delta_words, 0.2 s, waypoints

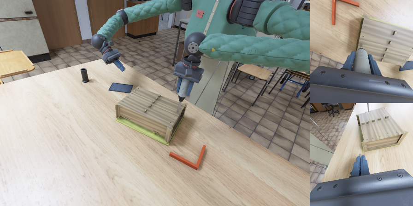R -154 452 866, 71 59 -38, -47 0 -88, 2. L 165 389 581, -2 100 0, -88 -2 47, 37. Base. Camera 621, 6 63 78, 100 -9 0

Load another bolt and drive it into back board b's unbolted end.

R right 0 close 1 L right 1 down 2 near 1 tipnear 1 close 10 B500500500
